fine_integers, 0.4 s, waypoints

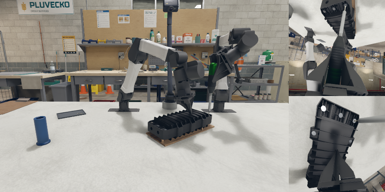R 332 49 86, 14 21 -97, 42 87 25, 2. L 302 147 225, 10 -82 -56, 99 11 2, 35. Camera 1019 -143 312, -97 -3 -22, -3 100 0
33164,4867,8608,6845,29552,3678,238,30202,14667,22489,15372,16960,-7950,3517

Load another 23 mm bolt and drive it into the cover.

33162,4863,8608,6838,29561,3656,254,30187,14665,22485,15374,16961,-7949,2489
